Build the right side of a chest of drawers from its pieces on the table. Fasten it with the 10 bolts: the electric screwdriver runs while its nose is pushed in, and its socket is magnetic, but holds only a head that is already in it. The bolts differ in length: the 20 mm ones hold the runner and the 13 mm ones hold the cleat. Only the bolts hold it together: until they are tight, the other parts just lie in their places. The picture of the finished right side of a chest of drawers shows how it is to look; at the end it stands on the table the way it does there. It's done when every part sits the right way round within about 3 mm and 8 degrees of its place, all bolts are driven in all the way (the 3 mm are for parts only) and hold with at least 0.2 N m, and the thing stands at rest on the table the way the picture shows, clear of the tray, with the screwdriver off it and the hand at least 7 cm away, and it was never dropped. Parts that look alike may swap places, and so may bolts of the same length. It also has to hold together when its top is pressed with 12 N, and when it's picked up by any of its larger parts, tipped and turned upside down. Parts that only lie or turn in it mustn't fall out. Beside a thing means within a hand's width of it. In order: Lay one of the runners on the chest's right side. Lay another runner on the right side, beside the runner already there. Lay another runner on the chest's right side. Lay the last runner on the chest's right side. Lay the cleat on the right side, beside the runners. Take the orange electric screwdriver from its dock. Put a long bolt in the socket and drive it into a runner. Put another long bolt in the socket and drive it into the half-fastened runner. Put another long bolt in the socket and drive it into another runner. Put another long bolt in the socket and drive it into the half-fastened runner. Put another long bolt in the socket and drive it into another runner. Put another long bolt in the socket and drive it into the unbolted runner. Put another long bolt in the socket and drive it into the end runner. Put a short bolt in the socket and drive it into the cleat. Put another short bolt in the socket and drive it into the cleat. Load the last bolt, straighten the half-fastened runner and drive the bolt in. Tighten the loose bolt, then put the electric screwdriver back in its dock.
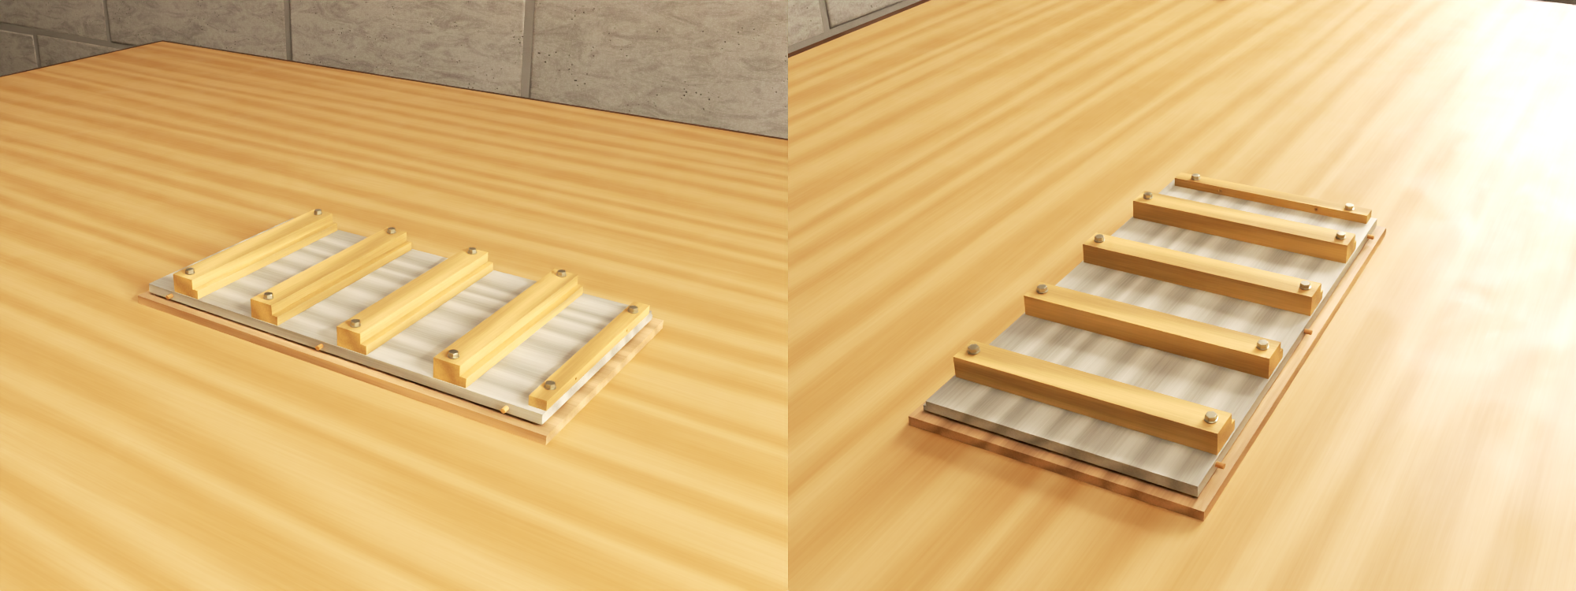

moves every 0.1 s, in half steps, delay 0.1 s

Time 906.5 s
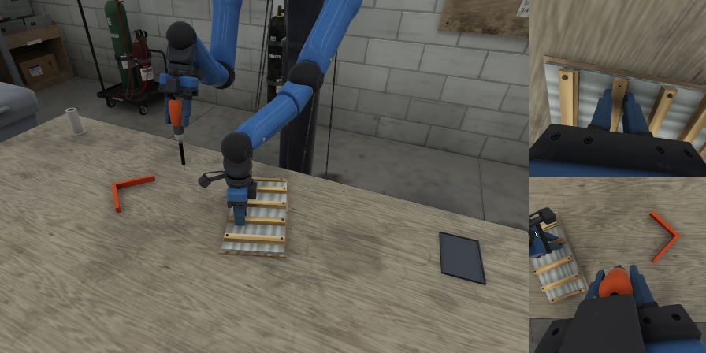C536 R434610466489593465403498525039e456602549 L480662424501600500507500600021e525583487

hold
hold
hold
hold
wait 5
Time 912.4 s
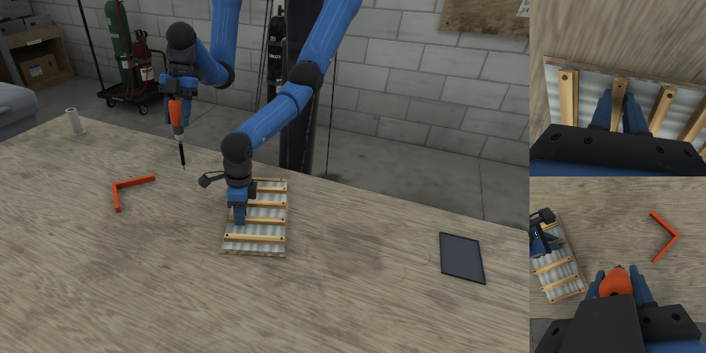C536 R434610466489593465403498525039e456602549 L480662424501600500507500600024e525584487

hold
hold
R503498498 L500496500
R508500491500498500500 L500490500
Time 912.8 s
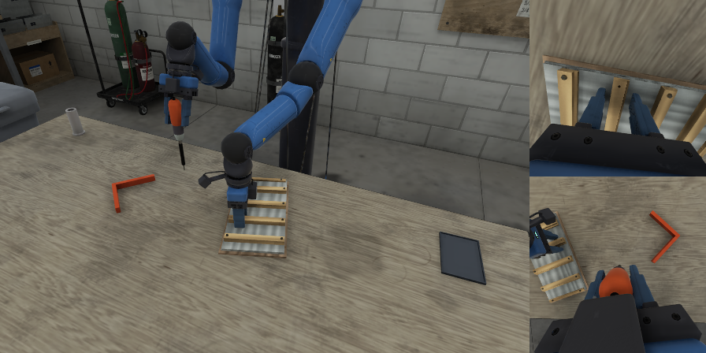C536 R434610466489593465403498525039e456602549 L480662424501600500507500600040e525584487

R519500482500496500500 L502480499
R535500467500492500500 L507468499
R547502453500490500500 L517458499
R557502443500488500500 L537456499500498500500
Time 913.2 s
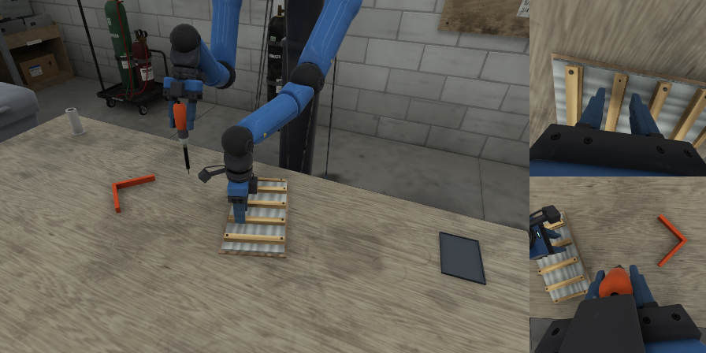C536 R439610460490593465402498521039e457601546 L481657424501600500507500600040e527585488

R563504438500486500500 L558462496
R565504434499486498500 L579474497500498500500
R567506433499486498500 L593484496500496500500
R568506434498484501500 L599488496502494499500
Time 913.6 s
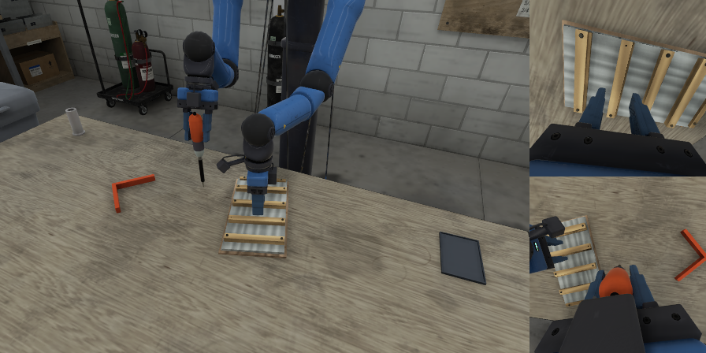C536 R453612445494593465401498511039e461597538 L495650423500600499505501600040e534591492

R566506435498484501500 L599490496
R565504437499486498500 L599492496500496500500
R558504442499488498500 L599492496500496500500
R545506454497490500500 L598490499500496497500
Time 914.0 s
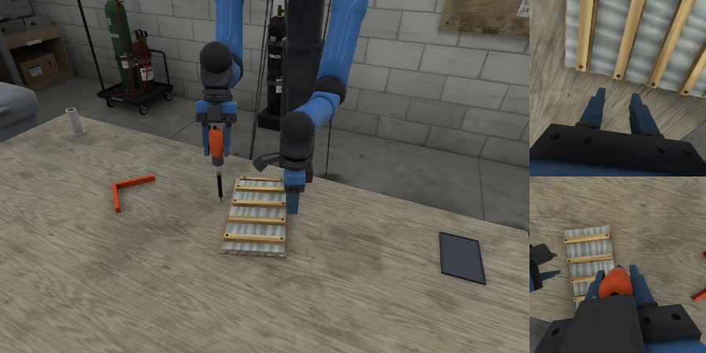C536 R468614430498593464400498499039e466590528 L517647422500600500501500600040e545597496

R531508468497492500500 L598488499500496497500
R518508484 L598488499500496500500
R506506495500498500500 L597492498500496500500
R500504500 L594494497499496498500
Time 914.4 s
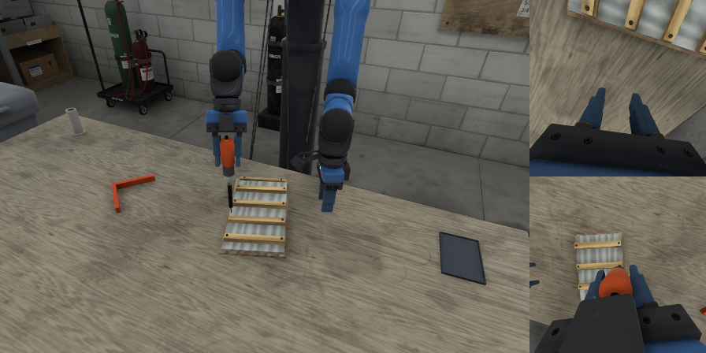C536 R474617424500593463400498495039e469586523 L539645422500600500498500600040e554600499

L596494499500496497500
R498500501 L598494499502496499500
L598492499500496500500
L597490498500496500500
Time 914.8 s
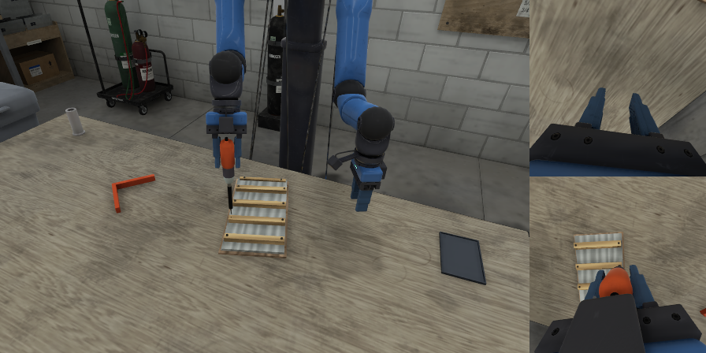C536 R473617424500593463400498494039e469586523 L561644421500600500495500600040e561601499

L593488498500496500500
L583488499499496498500
L567492498500496497500
L547494499
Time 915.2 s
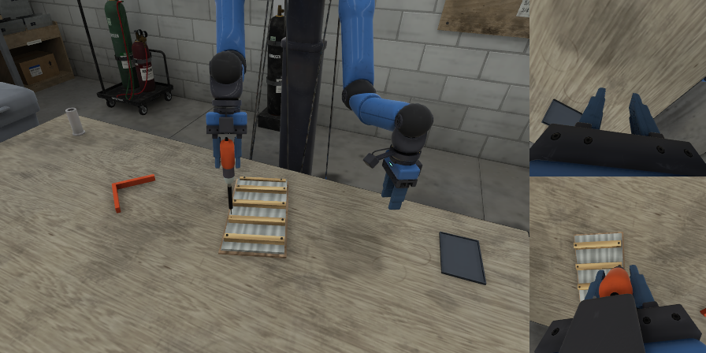C536 R473617424500593463400498494039e469586523 L581642421500600500492500600040e569600498

L527496499
L510498500
L503498500
hold
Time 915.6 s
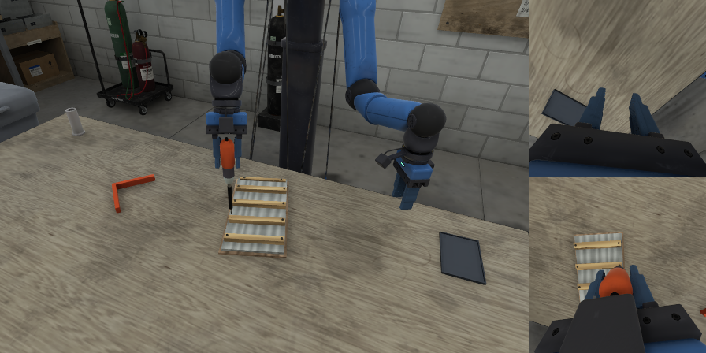C536 R473618424500593463400498494039e469586523 L586641420500600500492500600040e571599497

hold
hold
hold
hold
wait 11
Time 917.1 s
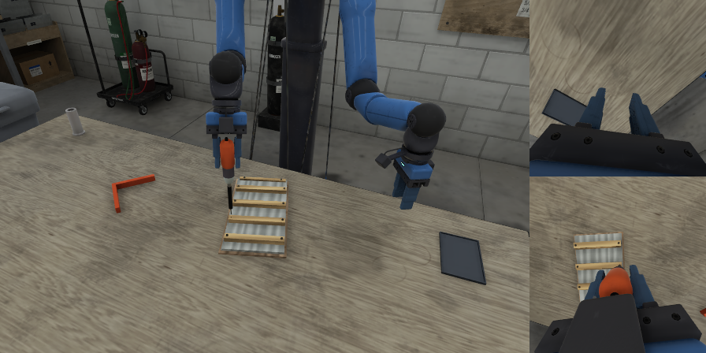C536 R473617424500593463400498494039e469586523 L586641420501600500492500600040e571599497

hold
R500502500
R500506500
R500508500
R502508499
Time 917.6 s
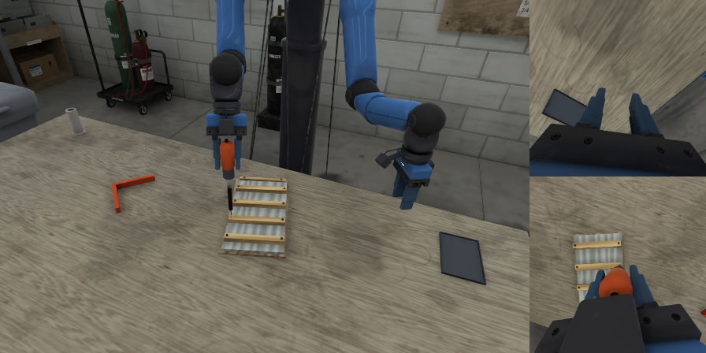C536 R473619424500593463400498494039e469586523 L586641420501600500492500600040e571599497

R502508499
R499506498
R500508500
R500508500
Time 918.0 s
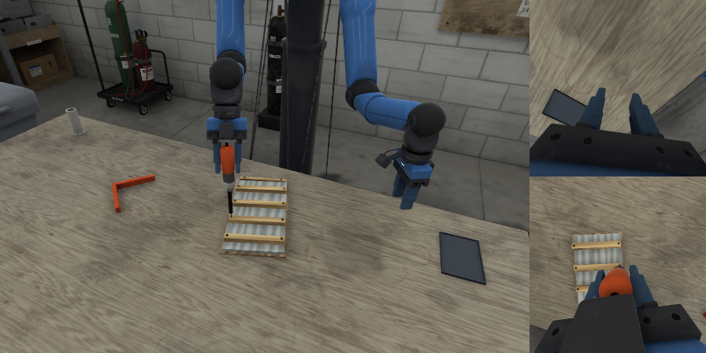C536 R473621423500593463400498494039e469586523 L586641420501600500492500600040e571599497

R500506497
R500506497
hold
hold
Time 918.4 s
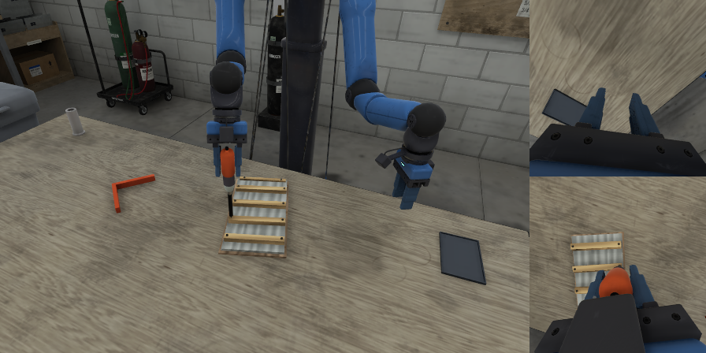C536 R473623423500593463400498494039e469586523 L586641420501600500492500600040e571599497

hold
hold
hold
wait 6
R500498503
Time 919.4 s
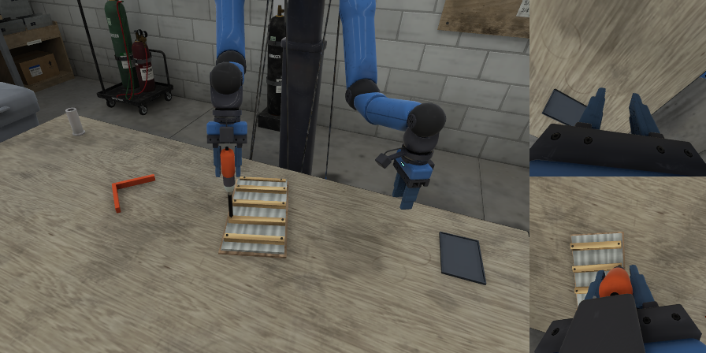C536 R473623423500593463400498494039e469586523 L586641420501600500492500600040e571599497

R500502503
R500504503
R498510504
R498514504
R500516503
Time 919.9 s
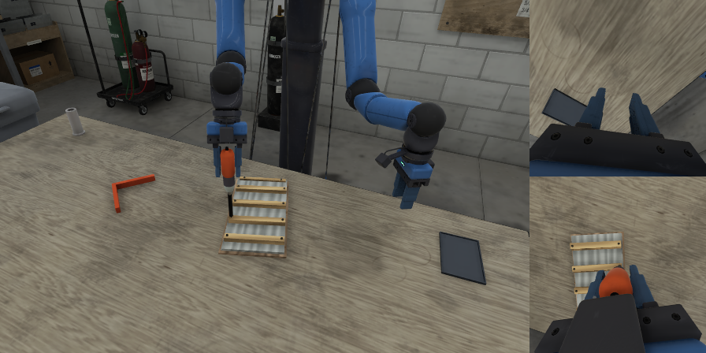C536 R473624423500593462400498494039e469587523 L586641420501600500492500600040e571599497

R500516503
hold
hold
hold
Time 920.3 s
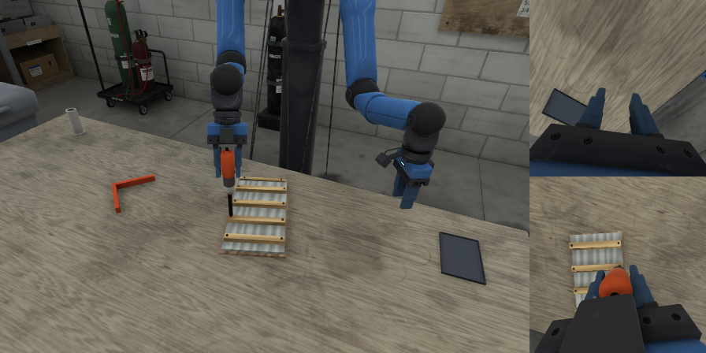C536 R473624424500593463400498494039e469587524 L586641420501600500492500600040e571599497

hold
R500514500
hold
R497516500
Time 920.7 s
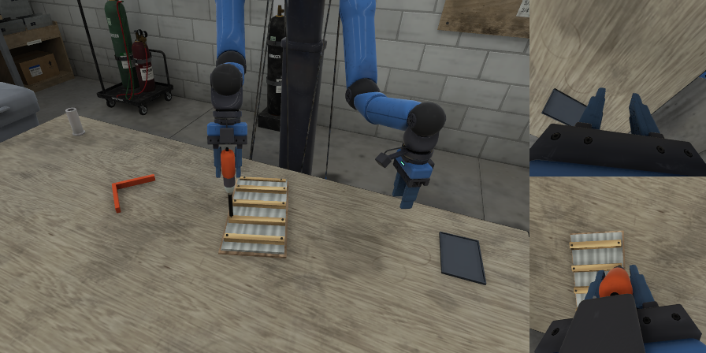C536 R473624424500593463400498494039e469587524 L586641420501600500492500600040e571599497

hold
hold
hold
hold
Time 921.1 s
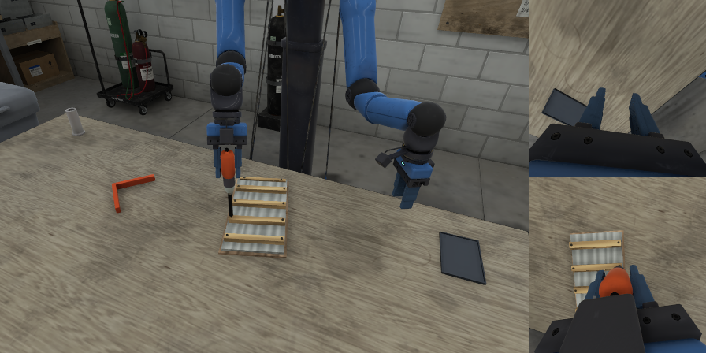C536 R473625424500593463400498494039e469587524 L586641420501600500492500600040e571599497

R500514500
hold
hold
hold
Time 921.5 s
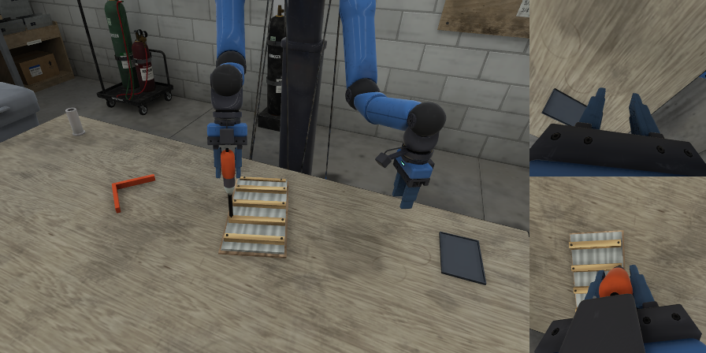C536 R473625424500593463400498494039e469587524 L586641420501600500492500600040e571599497

hold
hold
R500514500
hold
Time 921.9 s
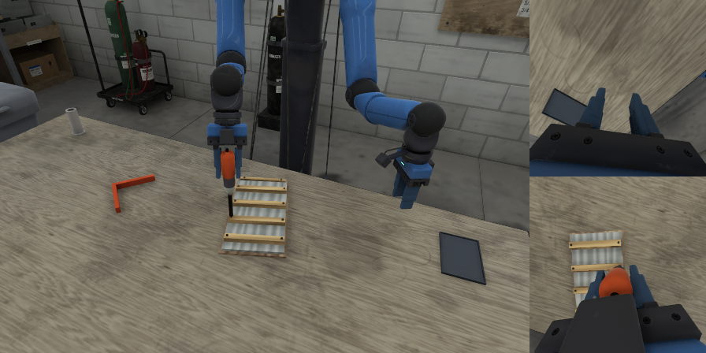C536 R473625424500593463400498494039e469587524 L586641420501600500492500600040e571599497

hold
hold
hold
hold
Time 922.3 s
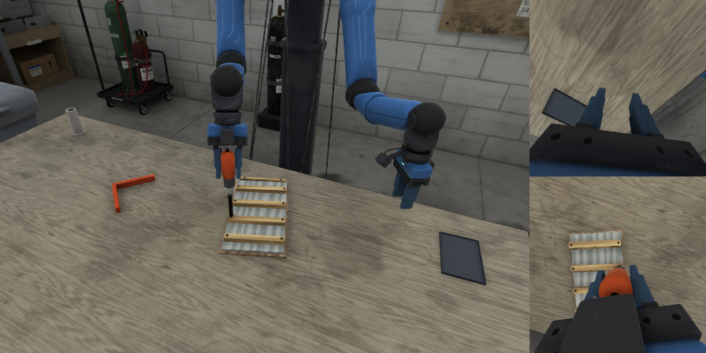C536 R473625424500593463400498494039e469587524 L586641420501600500492500600040e571599497

hold
R500514500
hold
hold
